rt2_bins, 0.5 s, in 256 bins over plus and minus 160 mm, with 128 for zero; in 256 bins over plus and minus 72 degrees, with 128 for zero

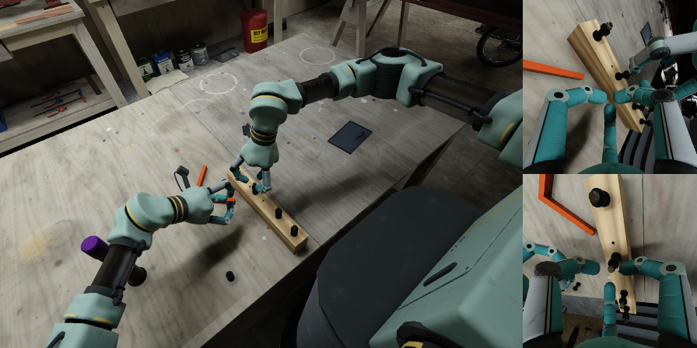R 502 32 103, 0 25 -97, -67 -72 -18, 31, tips 0 -24 132, 20 12 132, -21 12 133. L 508 108 94, 5 -81 -59, 4 -59 81, 12, tips 0 14 133, 12 -7 132, -12 -7 132. Base. Camera 151 245 661, 51 -35 -78, -61 -79 -5

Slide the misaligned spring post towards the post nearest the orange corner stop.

0 128 128 110 112 128 93 200 128 129 128 128 128 128 129 128 129 128 128 128 128 128 128 234 128 128 128 128 128 128 128 128 128 128 128 128
